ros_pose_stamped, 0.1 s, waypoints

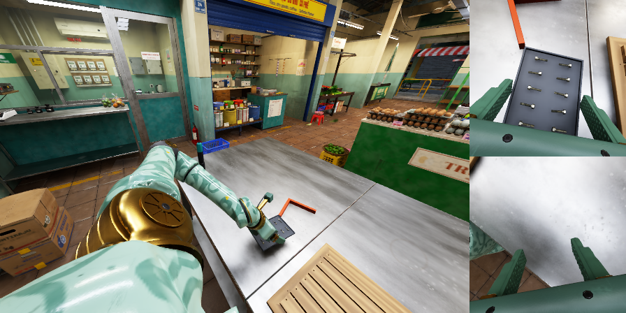R 420 -325 133, 10 18 -98, 87 -50 0, 64. L 433 363 60, 64 0 -77, 0 -100 0, 96. Base. Head 63 29. Camera 129 82 587, 40 78 -48, 89 -46 0
right_pose: {position: {x: 0.4201, y: -0.3246, z: 0.1330}, orientation: {x: -0.860, y: -0.499, z: -0.090, w: 0.053}}
right_gripper: {position: 0.0643}
left_pose: {position: {x: 0.4331, y: 0.3629, z: 0.0602}, orientation: {x: -0.940, y: 0.001, z: -0.341, w: 0.001}}
left_gripper: {position: 0.0958}
base: {forward: 0.0000, left: 0.0000, turn_left: 0.000}
head: {pan: 1.097, tilt: 0.502}

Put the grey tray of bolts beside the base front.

right_pose: {position: {x: 0.4203, y: -0.3249, z: 0.1327}, orientation: {x: -0.860, y: -0.499, z: -0.090, w: 0.054}}
left_pose: {position: {x: 0.4329, y: 0.3633, z: 0.0625}, orientation: {x: -0.940, y: -0.002, z: -0.342, w: 0.000}}
left_gripper: {position: 0.0857}
base: {forward: 0.0100, left: -0.0563, turn_left: 0.096}
head: {pan: 1.095, tilt: 0.502}
